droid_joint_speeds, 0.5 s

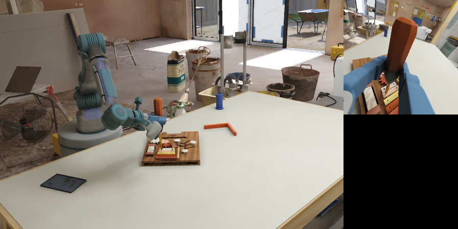R joints 20 38 93 61 93 44, 575 33 176, -5 94 -33, 100 5 0, 33. Torso joints 16. Base. Camera 1688 -878 713, -71 62 -34, 67 74 -5

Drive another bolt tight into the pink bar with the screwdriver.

[0.00, 0.01, 0.00, 0.00, 0.00, -0.01, 0.78, 0.000, 0.000, 0.000, 0.000]
